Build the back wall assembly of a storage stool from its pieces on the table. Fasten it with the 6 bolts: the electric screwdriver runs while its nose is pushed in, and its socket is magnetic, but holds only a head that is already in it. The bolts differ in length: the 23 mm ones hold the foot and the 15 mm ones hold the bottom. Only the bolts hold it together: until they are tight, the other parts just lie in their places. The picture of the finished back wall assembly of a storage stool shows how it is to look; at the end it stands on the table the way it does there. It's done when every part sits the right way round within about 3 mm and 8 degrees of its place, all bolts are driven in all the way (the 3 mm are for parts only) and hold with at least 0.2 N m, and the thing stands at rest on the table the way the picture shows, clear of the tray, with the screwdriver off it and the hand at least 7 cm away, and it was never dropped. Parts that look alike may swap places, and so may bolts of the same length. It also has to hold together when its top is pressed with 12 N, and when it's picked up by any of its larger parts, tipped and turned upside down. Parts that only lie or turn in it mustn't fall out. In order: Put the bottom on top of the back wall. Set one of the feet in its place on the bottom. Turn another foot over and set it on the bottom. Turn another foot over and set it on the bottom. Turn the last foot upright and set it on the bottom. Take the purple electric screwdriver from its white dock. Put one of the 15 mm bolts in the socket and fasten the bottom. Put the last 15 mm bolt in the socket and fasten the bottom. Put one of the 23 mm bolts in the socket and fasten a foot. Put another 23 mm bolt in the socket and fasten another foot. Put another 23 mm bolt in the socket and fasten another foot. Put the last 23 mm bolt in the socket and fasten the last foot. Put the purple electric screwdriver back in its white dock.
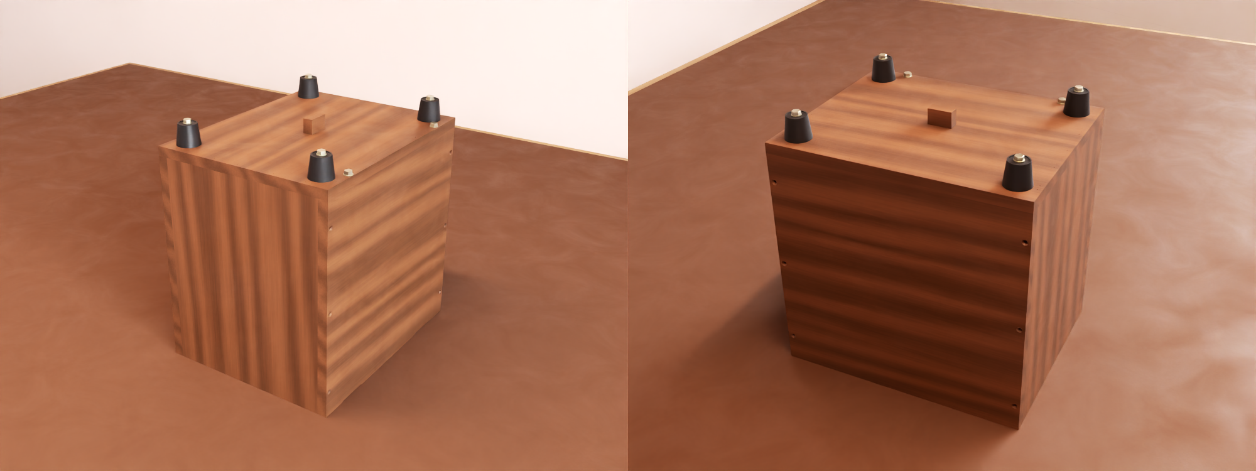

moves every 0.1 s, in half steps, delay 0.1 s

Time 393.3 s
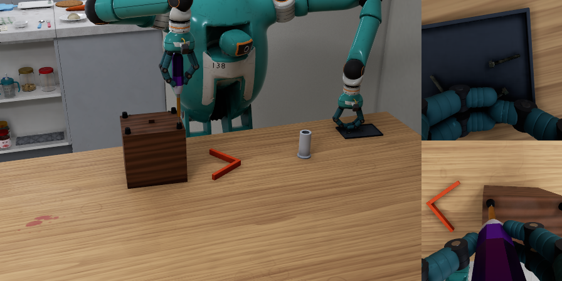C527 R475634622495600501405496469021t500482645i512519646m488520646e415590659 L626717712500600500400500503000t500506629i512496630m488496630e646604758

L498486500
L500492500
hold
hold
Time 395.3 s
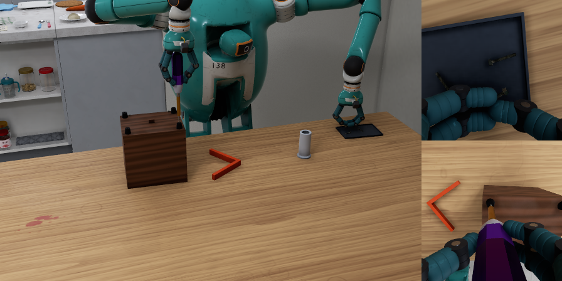C527 R474633622495600502405496469021t500482645i512519646m488520646e415590659 L625714712501600500400501503000t500506629i512496630m488497630e645602760

R500504500
R500504500
R500504500
hold
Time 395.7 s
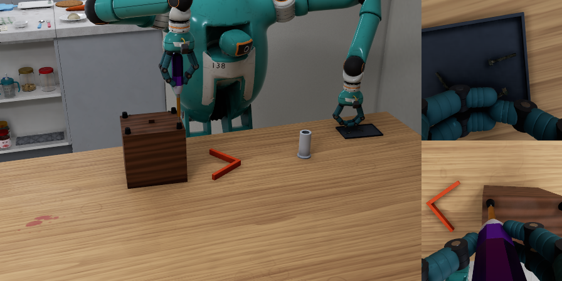C527 R474634622495600501405496469021t500482645i512519646m488520646e415591659 L625714712501600500400500503000t500506629i512496630m488497630e645602760

R500498500
hold
hold
hold
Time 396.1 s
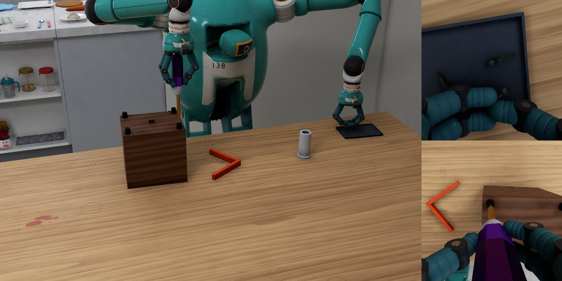C527 R474634622495600501405496469021t500482645i512519646m488520646e415591659 L625714712500600500400500503000t500506629i512496630m488497630e645602760

hold
hold
hold
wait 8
R500502500
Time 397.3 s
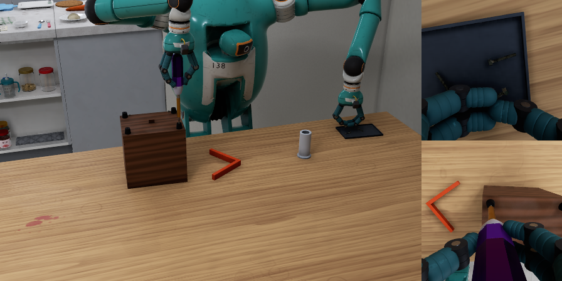C527 R474634622495600502405496469021t500482645i512519646m488520646e415591659 L625714712500600500400500503000t500506629i512496630m488497630e645602760

R500506500
R500508500
R500508500
R500508500
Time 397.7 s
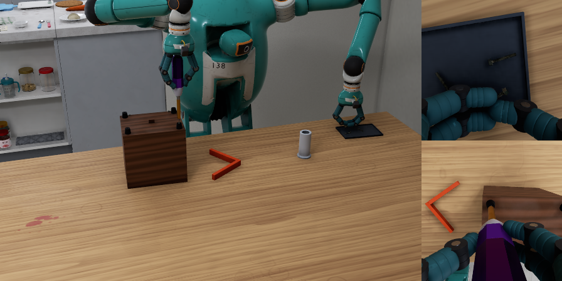C527 R474636622495600502405496469021t500482645i512519646m488520646e415591659 L625714712500600500400500503000t500506629i512496630m488497630e645602760

R500508500
R500508500
R500510500
R500510500
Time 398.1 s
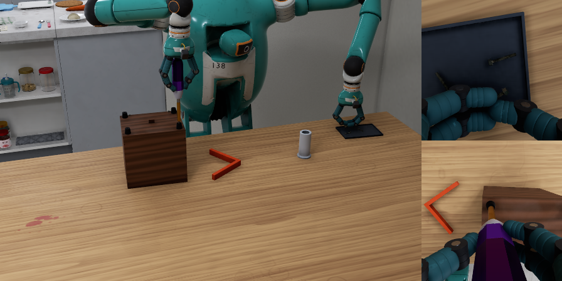C527 R474638622495600502405496469021t500482645i512519646m488520646e414592659 L625714712500600500400500503000t500506629i512496630m488497630e645602760

R500514500
R498514500
R498512500
hold
